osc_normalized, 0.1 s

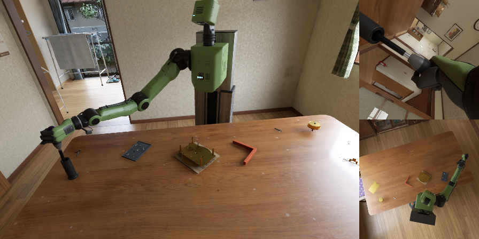R 768 -525 1004, 54 -84 0, 84 54 0, 0, tips 35 62 104, 20 35 71, 6 35 70, -9 31 64. Base. Camera 1104 309 1440, -77 -38 -51, -41 91 -6

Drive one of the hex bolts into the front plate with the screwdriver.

[0.002, -0.002, 0.068, 0.000, 0.000, 0.000, 1.00, 0.000, 0.000, 0.000, 0.000, 0.000, 0.000, 0.000, 0.000, 0.000, 0.000, 0.000, 0.000, 0.000, 0.000, 0.000]
